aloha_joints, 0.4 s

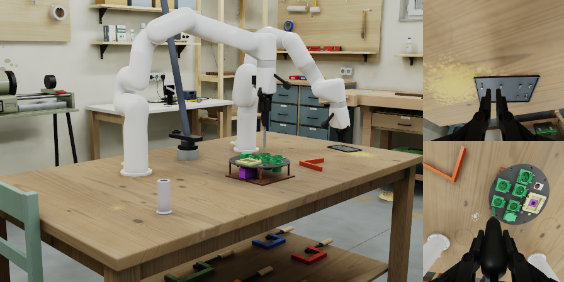R joints 81 10 -32 100 4 72 34, 384 77 269, 1 -1 -100, 26 -97 2, 31. L joints -25 8 -18 139 -8 23 -142, 391 652 75, 5 19 -98, -96 30 0, 8. Camera 1681 -1496 498, -70 69 -18, 70 72 0
[-0.439, 0.148, -0.311, 2.427, -0.147, 0.408, -2.484, 0.09, 1.416, 0.169, -0.555, 1.744, 0.077, 1.256, 0.585, 0.35]

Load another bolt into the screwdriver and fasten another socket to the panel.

[-0.527, 0.262, -0.292, 2.346, -0.053, 0.361, -2.626, 0.10, 1.416, 0.170, -0.555, 1.741, 0.077, 1.260, 0.586, 0.00]
